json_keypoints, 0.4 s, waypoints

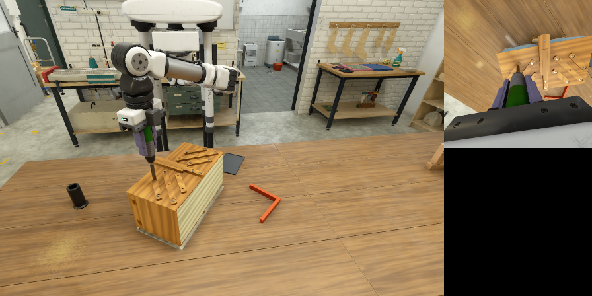R 804 -82 1056, 0 0 -100, -86 50 0, 31. Base. Camera 1335 30 1380, -83 14 -54, 15 99 2
{"arm": {"points": [803.3, -82.3, 1175.9, 825.8, -95.2, 1056.0, 781.9, -69.5, 1055.8]}, "base": [0.0, 0.0, 0.000]}

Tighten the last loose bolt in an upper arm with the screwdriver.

{"arm": {"points": [804.7, -82.0, 1169.9, 813.3, -87.4, 1049.9, 796.0, -77.3, 1049.9]}, "base": [0.1, 0.0, 0.000]}
